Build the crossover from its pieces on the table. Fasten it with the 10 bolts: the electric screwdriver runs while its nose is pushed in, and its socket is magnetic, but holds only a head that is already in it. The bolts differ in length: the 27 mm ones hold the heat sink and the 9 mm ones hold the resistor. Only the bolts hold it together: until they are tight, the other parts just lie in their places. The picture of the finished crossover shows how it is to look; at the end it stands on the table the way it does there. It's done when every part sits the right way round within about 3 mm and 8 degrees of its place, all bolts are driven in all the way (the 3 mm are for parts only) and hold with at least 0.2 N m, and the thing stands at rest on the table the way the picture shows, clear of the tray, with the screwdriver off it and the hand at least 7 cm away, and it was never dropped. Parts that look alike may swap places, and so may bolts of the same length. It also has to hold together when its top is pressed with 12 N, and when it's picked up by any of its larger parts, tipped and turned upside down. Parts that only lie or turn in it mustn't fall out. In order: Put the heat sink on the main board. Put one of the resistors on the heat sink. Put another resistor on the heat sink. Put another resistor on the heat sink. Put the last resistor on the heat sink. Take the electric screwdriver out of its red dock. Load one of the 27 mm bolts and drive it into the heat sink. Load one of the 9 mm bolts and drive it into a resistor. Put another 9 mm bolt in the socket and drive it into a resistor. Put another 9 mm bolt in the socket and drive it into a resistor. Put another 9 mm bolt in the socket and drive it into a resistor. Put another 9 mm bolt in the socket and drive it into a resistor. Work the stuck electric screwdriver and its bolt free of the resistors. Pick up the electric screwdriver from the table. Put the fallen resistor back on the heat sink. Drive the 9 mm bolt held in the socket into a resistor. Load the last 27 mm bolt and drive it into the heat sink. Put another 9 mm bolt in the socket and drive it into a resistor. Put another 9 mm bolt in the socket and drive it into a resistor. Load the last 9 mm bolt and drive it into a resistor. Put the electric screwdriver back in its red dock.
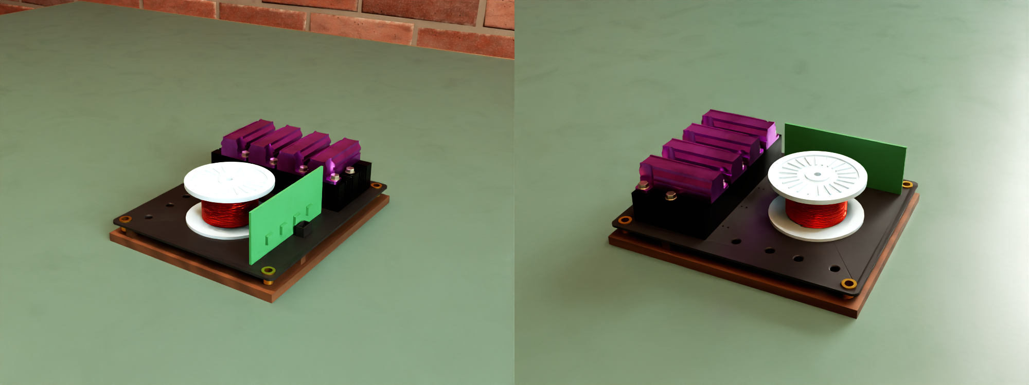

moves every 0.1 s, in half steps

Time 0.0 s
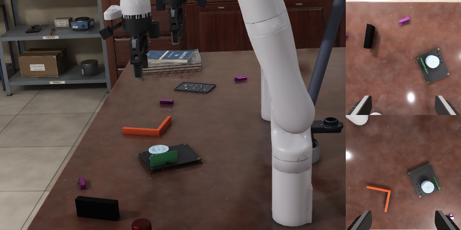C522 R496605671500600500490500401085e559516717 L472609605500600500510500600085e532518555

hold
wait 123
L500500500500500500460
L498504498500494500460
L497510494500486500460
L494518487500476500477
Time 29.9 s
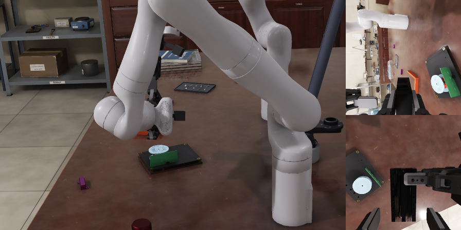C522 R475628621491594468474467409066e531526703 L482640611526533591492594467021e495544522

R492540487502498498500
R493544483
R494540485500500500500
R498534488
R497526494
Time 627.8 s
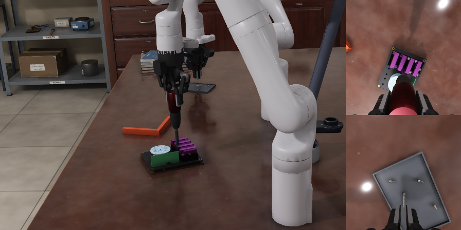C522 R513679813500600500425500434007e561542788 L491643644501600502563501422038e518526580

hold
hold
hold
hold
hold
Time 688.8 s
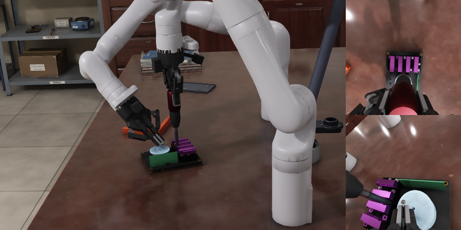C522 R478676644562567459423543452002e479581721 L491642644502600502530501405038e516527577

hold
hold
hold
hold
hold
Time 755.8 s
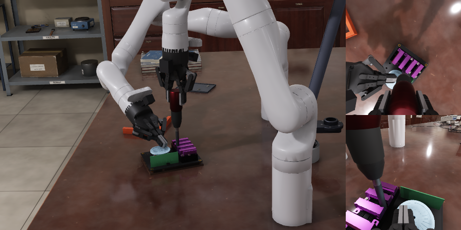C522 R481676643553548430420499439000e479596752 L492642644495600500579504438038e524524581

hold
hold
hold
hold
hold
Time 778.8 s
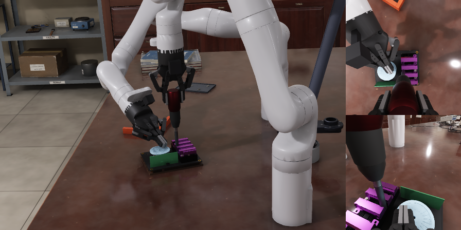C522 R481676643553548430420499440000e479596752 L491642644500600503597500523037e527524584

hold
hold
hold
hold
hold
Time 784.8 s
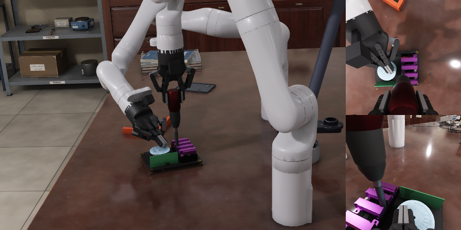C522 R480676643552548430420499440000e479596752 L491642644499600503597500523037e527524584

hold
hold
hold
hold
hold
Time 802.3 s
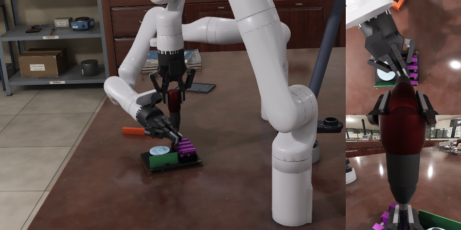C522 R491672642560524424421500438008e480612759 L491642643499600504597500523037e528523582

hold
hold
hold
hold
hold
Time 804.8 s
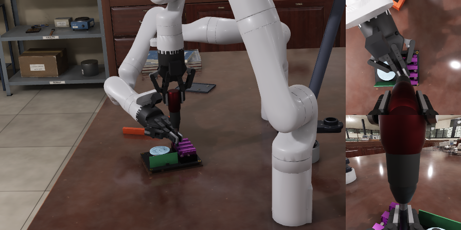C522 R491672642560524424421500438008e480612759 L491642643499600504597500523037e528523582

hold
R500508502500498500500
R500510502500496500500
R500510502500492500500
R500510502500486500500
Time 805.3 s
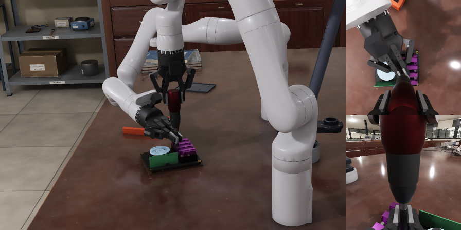C522 R491672642562524426423500436009e479612757 L491642643499600504597500523037e528523582

R500510502500480500500
R500510502500478502500
R500510502502476502500
R500510502502476502500
R500510502502476502500
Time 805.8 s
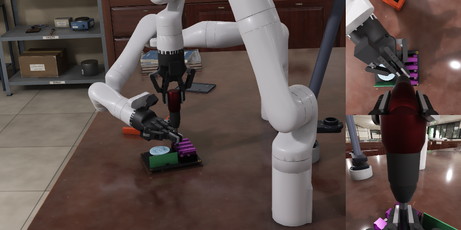C522 R491672642576524440438500422008e474615743 L491642643499600504597500523037e528523582

R500510502500476502500
R500510502500478502500
R500510502500480500500
R500510502500484500500
R502510502500490502500
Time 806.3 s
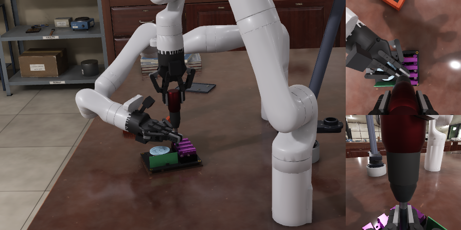C522 R491673642587523456454500411009e472619728 L491642643499600504597500523037e528523582

R502510502500496502500
hold
hold
hold
hold
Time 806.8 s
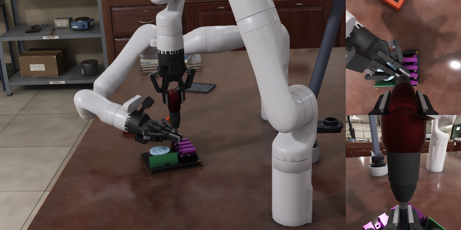C522 R491673642587523457456500410009e471620727 L491642643499600504597500523037e528523582

hold
hold
hold
hold
hold
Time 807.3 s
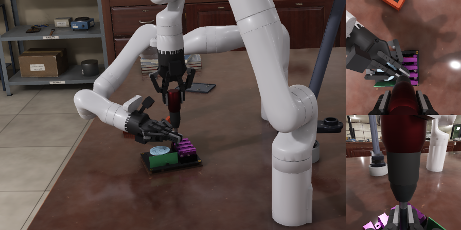C522 R491673642587523457456500410009e471620727 L491642643499600504597500523037e528523582

hold
hold
hold
hold
hold
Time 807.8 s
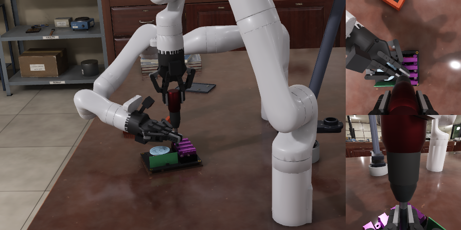C522 R491673642587524457456500410009e471620727 L491642643499600504597500523037e528523582

hold
hold
hold
hold
hold
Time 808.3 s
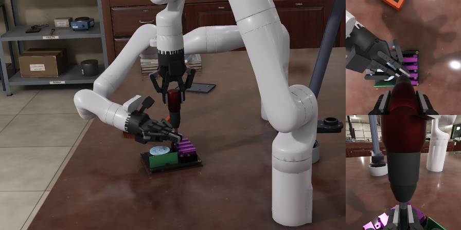C522 R491673642587524457456500410009e471620727 L491642643499600504597500523037e528523582

hold
hold
hold
hold
hold
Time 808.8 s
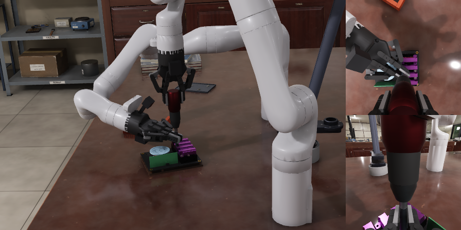C522 R491673642587524457456500410009e471619727 L491642643499600504597500523037e528523582

hold
hold
hold
hold
hold
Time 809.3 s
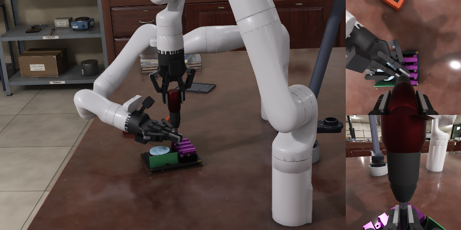C522 R491673642587524457456500410009e471619727 L491642643499600504597500523037e528523582

hold
hold
hold
hold
hold
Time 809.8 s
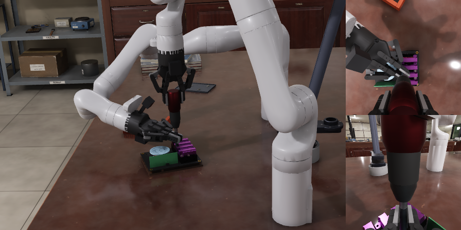C522 R491673642587524457456500410009e471619727 L491642643499600504597500523037e528523582

hold
hold
hold
hold
hold
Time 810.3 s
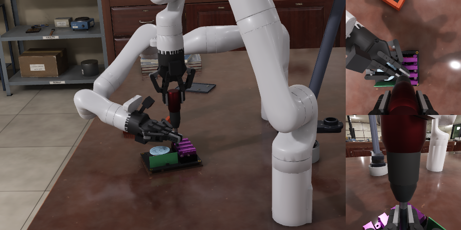C522 R491673642587524457456500410009e471619727 L491642643499600504597500523037e528523582

hold
hold
hold
hold
hold
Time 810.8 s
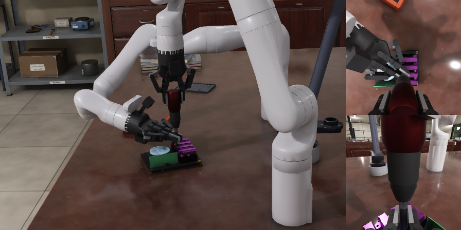C522 R491673642587524457456500410009e471619727 L491642643499600504597500523037e528523582

hold
hold
hold
hold
hold
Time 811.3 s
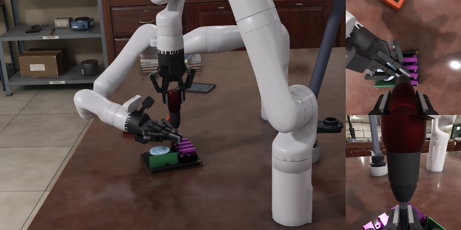C522 R491673642587524457456500410009e471619727 L491642643499600504597500523037e528523582

hold
hold
hold
hold
hold
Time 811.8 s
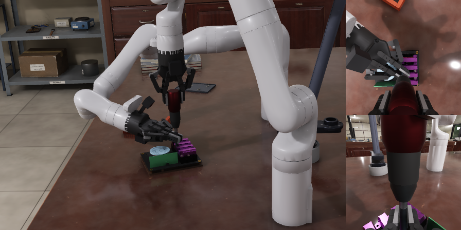C522 R491673642587524457456500410009e471619727 L491642643499600504597500523037e528523582

hold
hold
hold
hold
hold
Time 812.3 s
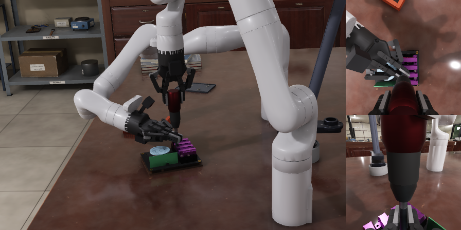C522 R491673642587524457456500410009e471619727 L491642643499600504597500523037e528523582

hold
hold
hold
hold
hold
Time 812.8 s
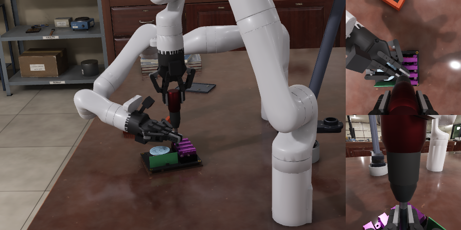C522 R491673642587524457456500410009e471619727 L491642643499600504597500523037e528523582

hold
hold
hold
hold
hold
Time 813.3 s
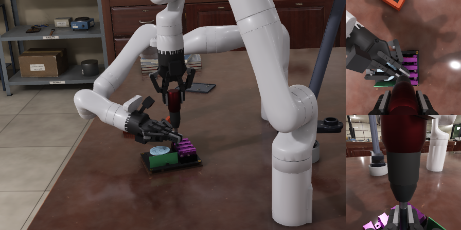C522 R491673642587524457456500410009e471619727 L491642643499600504597500523037e528523582

hold
hold
hold
hold
hold
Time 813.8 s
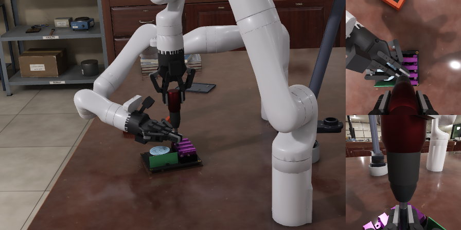C522 R491673642587524457456500410009e471619727 L491642643499600504597500523037e528523582

hold
hold
hold
hold
hold
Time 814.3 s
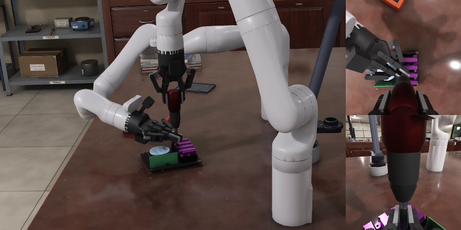C522 R491673642587524457456500410009e471619727 L491642643499600504597500523037e528523582

hold
hold
hold
hold
hold
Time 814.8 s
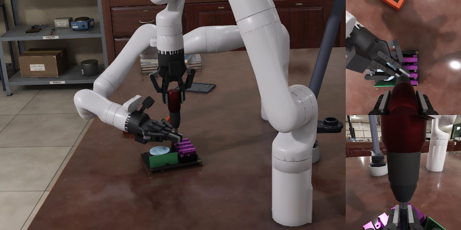C522 R491673642587524457456500410009e471619727 L491642643499600504597500523037e528523582

hold
hold
hold
hold
hold
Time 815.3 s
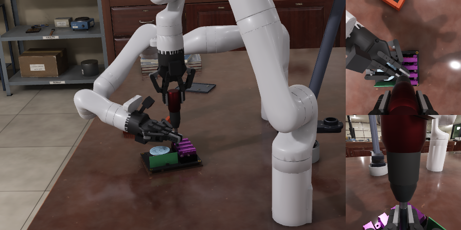C522 R491673642587524457456500410009e471619727 L491642643499600504597500523037e528523582

hold
hold
hold
hold
hold
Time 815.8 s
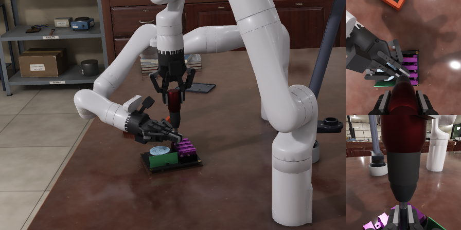C522 R491673642587524457456500410009e471619727 L491642643499600504597500523037e528523582

hold
hold
hold
hold
hold
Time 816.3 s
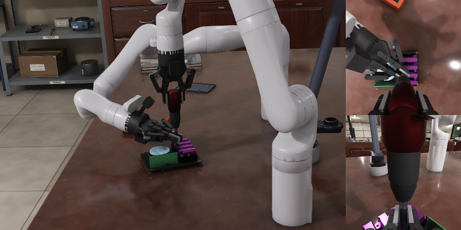C522 R491673642587524457456500410009e471619727 L491642643499600505597500523037e528523582

hold
hold
hold
hold
hold
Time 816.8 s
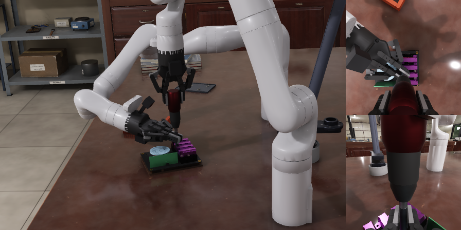C522 R491673642587524457456500410009e471619727 L491642643499600504597500523037e528523582

hold
hold
hold
hold
hold
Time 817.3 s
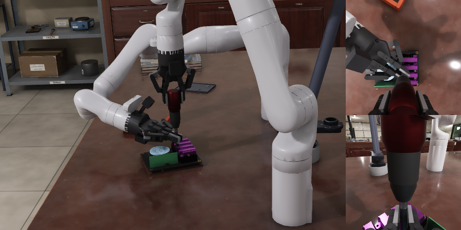C522 R491673642587524457456500410009e471619727 L491642643499600504597500523037e528523582

hold
hold
hold
hold
hold
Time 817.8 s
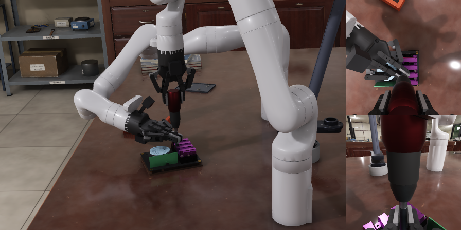C522 R491673642587524457456500410009e471619727 L491642643499600505597500523037e528523582

hold
hold
hold
hold
hold
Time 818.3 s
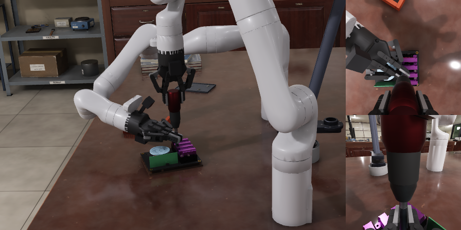C522 R491673642587524457456500410009e471619727 L491642643499600505597500523037e528523582

hold
hold
hold
hold
hold
